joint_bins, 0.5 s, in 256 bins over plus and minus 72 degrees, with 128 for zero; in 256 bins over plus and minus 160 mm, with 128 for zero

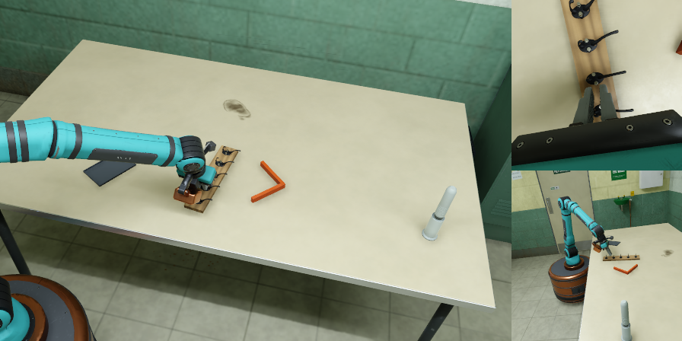R joints 28 8 108 20 51 124, 703 -281 53, 35 11 -93, 29 -96 0, 12. Base. Camera -94 -1009 1199, 59 39 -71, 60 -80 5

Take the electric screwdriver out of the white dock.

128 127 125 127 132 130 27 128 128 128
